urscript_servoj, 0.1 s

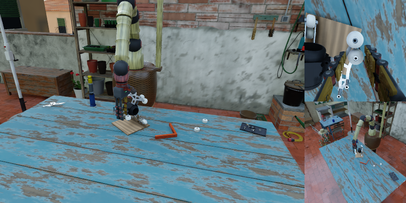R joints -12 24 37 87 0 32 118, 586 118 117, 0 -1 -100, 96 -28 0, 42. Torso joints 273. Base. Camera 1550 519 664, -89 -21 -41, -24 97 2
servoj([-0.2081, 0.4121, 0.6436, 1.5161, 0.0028, 0.5643, 2.0673])
rq_move(174)
set_torso([0.273])
set_base([0.000, 0.000, 0.0000])

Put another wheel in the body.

servoj([-0.2074, 0.3893, 0.6358, 1.5277, 0.0027, 0.5824, 2.0666])
